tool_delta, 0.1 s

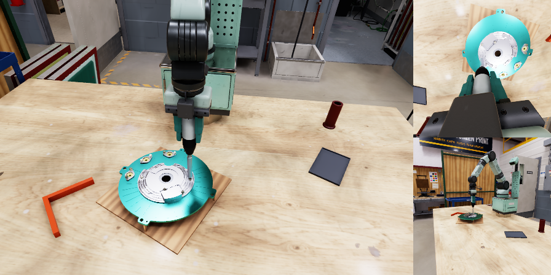R -29 389 495, 0 100 1, -99 0 13, 35. Camera 600, 2 62 78, 100 -3 0

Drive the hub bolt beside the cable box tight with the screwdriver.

R500500500500500500465
